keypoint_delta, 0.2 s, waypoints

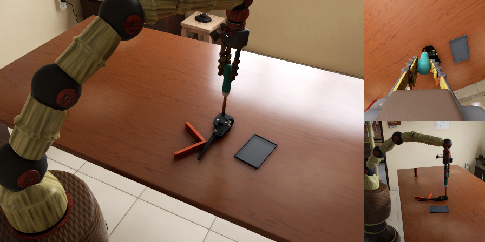R 167 679 1071, -3 100 3, 54 5 -84, 36. Base. Camera 901, 0 65 76, 100 0 0

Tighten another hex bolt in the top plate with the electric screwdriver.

R503495497506499490489499516 B500500500
